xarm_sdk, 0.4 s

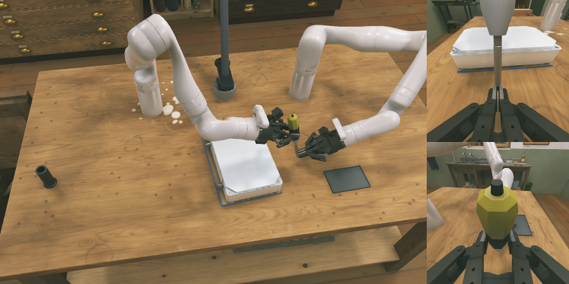R 422 156 195, -8 93 -35, 100 9 2, 32. L 421 228 58, 0 -89 -45, -100 0 0, 2. Camera 1148 -214 1131, -61 8 -79, 14 99 0
right.set_servo_cartesian([422.4, 156.1, 195.5, 177.5, -69.7, 97.5])
right.set_gripper_position(322)
left.set_servo_cartesian([420.9, 227.7, 57.8, 179.9, -63.4, -89.9])
left.set_gripper_position(22)

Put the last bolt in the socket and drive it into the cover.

right.set_servo_cartesian([423.8, 158.4, 190.7, 177.3, -69.7, 97.6])
right.set_gripper_position(1)
left.set_servo_cartesian([420.5, 226.8, 59.5, 179.9, -63.7, -90.0])
left.set_gripper_position(3)
